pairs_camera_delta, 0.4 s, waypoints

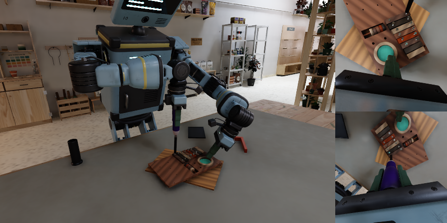R 35 39 766, -1 92 39, 19 38 -90, 35. L 176 184 790, -50 80 33, 12 -31 94, 0. Base. Camera 472, -3 -95 -31

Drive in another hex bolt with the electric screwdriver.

R: position x=-5 y=-3 z=+7 rotation rx=-2.8 ry=+0.5 rz=-1.4 grip=-14 | L: position x=+0 y=+8 z=+5 rotation rx=+0.4 ry=+0.1 rz=-0.4 grip=+1 | base forward=+0 left=+0 turn_left=+0.0
